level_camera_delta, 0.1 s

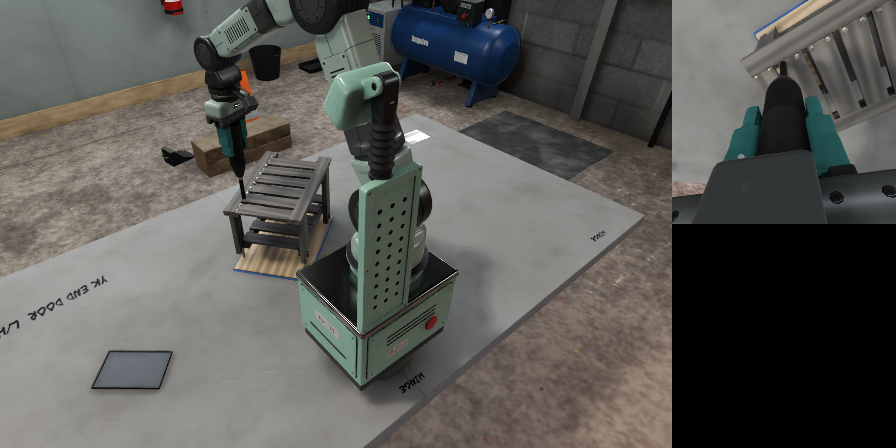R -248 525 978, 1 100 0, 53 0 85, 37. Camera 1644, -1 61 79, 100 2 0

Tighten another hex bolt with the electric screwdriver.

R500503500500500500490
